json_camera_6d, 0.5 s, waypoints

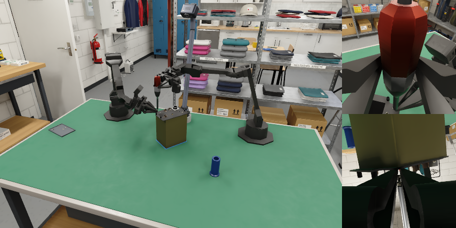R -86 -19 1252, 94 34 -3, 21 -51 83, 2. L -72 -146 1187, -70 56 -44, -68 -34 65, 33. Camera 1507, 0 -89 -45
{"right": {"position": [-0.086, -0.019, 1.252], "rotation": [-0.269, 0.791, 0.550, 0.206, -0.511, 0.835], "gripper": 0.002}, "left": {"position": [-0.072, -0.146, 1.187], "rotation": [-0.206, -0.756, -0.621, -0.682, -0.344, 0.645], "gripper": 0.033}}

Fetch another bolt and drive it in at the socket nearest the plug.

{"right": {"position": [-0.086, -0.019, 1.252], "rotation": [-0.269, 0.791, 0.550, 0.205, -0.511, 0.835], "gripper": 0.000}, "left": {"position": [-0.072, -0.145, 1.186], "rotation": [-0.203, -0.758, -0.621, -0.681, -0.347, 0.645], "gripper": 0.023}}
